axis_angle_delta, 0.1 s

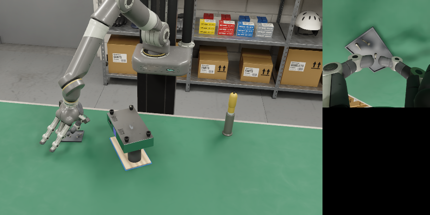R 534 -316 26, -7 -16 -98, 87 -49 2, 8, tips 0 -17 158, 30 125 157, 0 14 160, -30 125 157. Base. Camera 1739 199 1031, -82 -8 -56, -11 99 3

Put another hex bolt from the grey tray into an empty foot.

position: -0.1 -0.2 -0.9; gripper: 0.8; thumb: 0.0 0.0 0.0; index: 0.0 0.0 0.0; middle: 0.0 0.0 0.0; ring: 0.0 0.0 0.0
base: 0.0 0.0 0.0
